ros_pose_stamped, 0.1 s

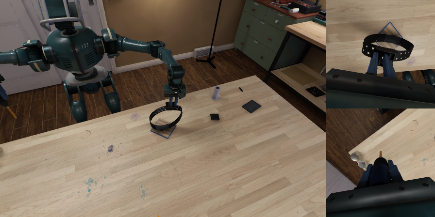R 398 -333 1135, 0 -1 -100, 34 94 -1, 38. L 560 428 962, -1 -4 -100, -30 -95 4, 14. Base. Camera 1222 104 1691, -64 26 -72, 37 93 0
right_pose: {position: {x: 0.3982, y: -0.3331, z: 1.1345}, orientation: {x: -0.173, y: -0.985, z: 0.003, w: 0.001}}
right_gripper: {position: 0.0377}
left_pose: {position: {x: 0.5601, y: 0.4283, z: 0.9615}, orientation: {x: 0.988, y: -0.151, z: 0.000, w: 0.021}}
left_gripper: {position: 0.0140}
base: {forward: 0.0000, left: 0.0000, turn_left: 0.000}

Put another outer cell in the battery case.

right_pose: {position: {x: 0.3980, y: -0.3329, z: 1.1357}, orientation: {x: -0.173, y: -0.985, z: 0.003, w: 0.000}}
right_gripper: {position: 0.0277}
left_pose: {position: {x: 0.5604, y: 0.4292, z: 0.9665}, orientation: {x: 0.988, y: -0.151, z: 0.001, w: 0.021}}
